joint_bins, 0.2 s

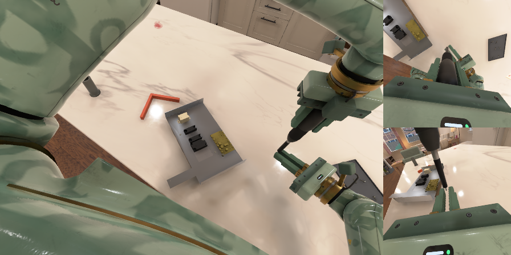R joints 1 20 -9 105 104 -62 124, 435 -102 112, 43 87 -23, 90 -44 0, 9. L joints 118 -8 -112 78 142 -85 112, 439 -92 268, -1 0 -100, 19 -98 0, 34. Torso joints 338. Base. Head 28 58. Camera 127 32 599, 47 25 -85, 47 -88 0

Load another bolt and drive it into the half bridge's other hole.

127 129 128 129 128 128 128 23 131 132 130 132 130 125 126 57 128 128 128 128 128 128
